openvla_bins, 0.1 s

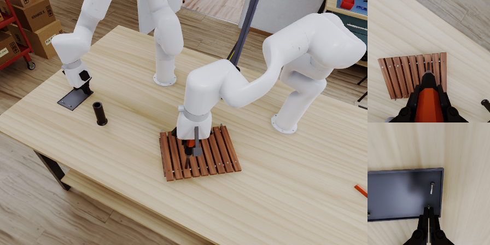R -481 -162 1182, 9 66 75, 50 -68 54, 2. L 23 61 796, -8 61 78, -99 2 -12, 30. Camera 887, 8 -62 -78

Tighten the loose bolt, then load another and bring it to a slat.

128 128 128 128 128 128 0 128 128 128 128 128 128 0
